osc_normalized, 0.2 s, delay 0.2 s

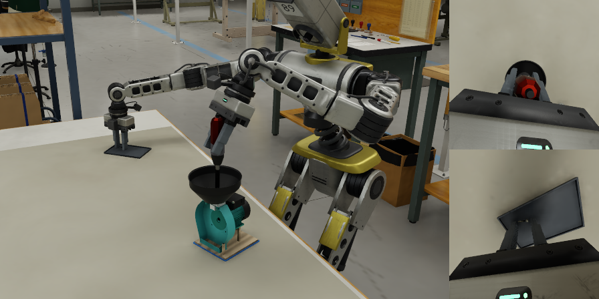R 376 -642 15, -1 0 -100, -27 96 0, 27. L 571 110 292, 47 -12 -88, -26 -97 0, 30. Base. Camera 1278 920 724, -62 -68 -38, -74 67 1

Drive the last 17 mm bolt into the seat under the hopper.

[0.000, 0.000, 0.040, 0.000, 0.002, -0.039, 0.51, 0.000, 0.000, 0.000, 0.000, 0.000, 0.000, 1.00, 0.000, 0.000, 0.000]
